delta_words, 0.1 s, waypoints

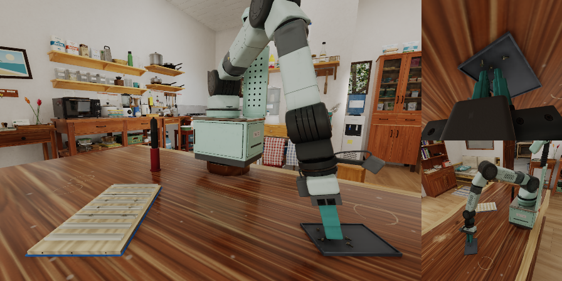R 252 241 354, 25 96 -12, 44 0 90, 11. Camera 270, 0 16 99, 100 -1 0

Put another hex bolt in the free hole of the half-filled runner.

R down 7 away 1 tipaway 0 open 1
